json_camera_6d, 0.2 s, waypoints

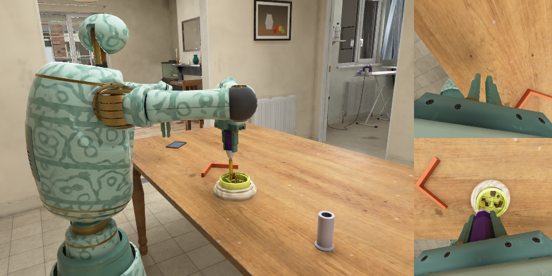R 85 36 1103, 4 96 26, 68 16 -71, 32. L -195 -16 1448, 4 96 26, 99 1 -17, 13. Base. Camera 486, -4 -96 -26
{"right": {"position": [0.085, 0.036, 1.103], "rotation": [0.728, -0.211, 0.653, 0.685, 0.161, -0.711], "gripper": 0.032}, "left": {"position": [-0.195, -0.016, 1.448], "rotation": [0.168, -0.267, 0.949, 0.985, 0.010, -0.172], "gripper": 0.013}, "base": [0.000, 0.000, 0.000]}

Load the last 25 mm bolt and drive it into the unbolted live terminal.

{"right": {"position": [0.085, 0.039, 1.103], "rotation": [0.727, -0.205, 0.655, 0.685, 0.163, -0.710], "gripper": 0.022}, "left": {"position": [-0.195, -0.016, 1.448], "rotation": [0.168, -0.267, 0.949, 0.985, 0.010, -0.172], "gripper": 0.013}, "base": [0.000, 0.000, 0.000]}
